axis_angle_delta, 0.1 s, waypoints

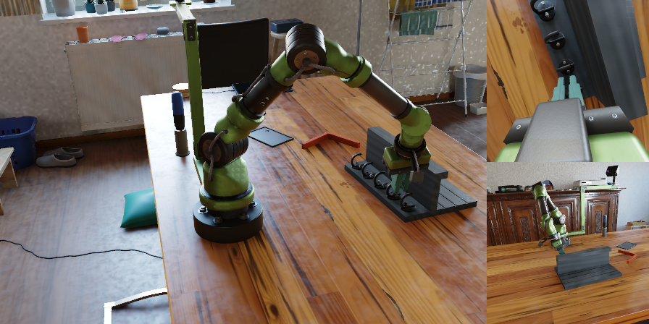R 424 -53 830, 11 36 -93, 99 -9 8, 10. Camera -171 -1057 1447, 18 88 -44, 97 -22 -4

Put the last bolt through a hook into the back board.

position: -0.6 0.8 1.2; rotation: 0.33 0.84 -0.43 0.9; gripper: 1.3
